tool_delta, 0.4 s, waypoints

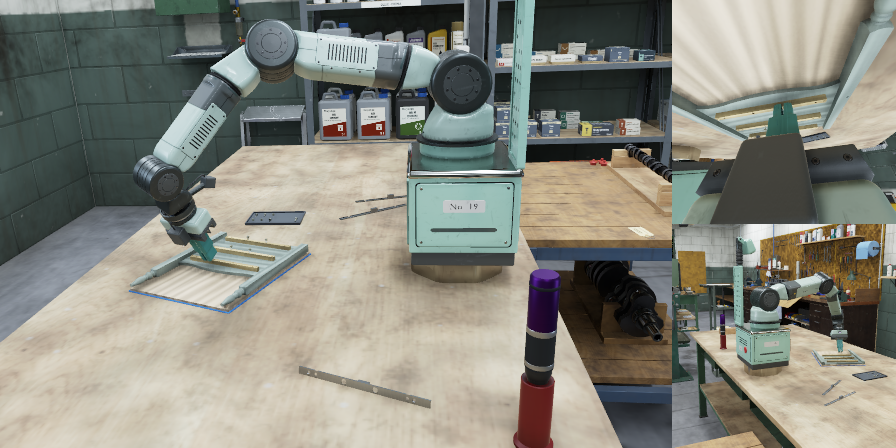R -297 477 1207, 23 87 44, -88 0 47, 2. Camera 1284, -2 33 94, 100 5 0

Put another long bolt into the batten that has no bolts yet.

R502500503499499499501
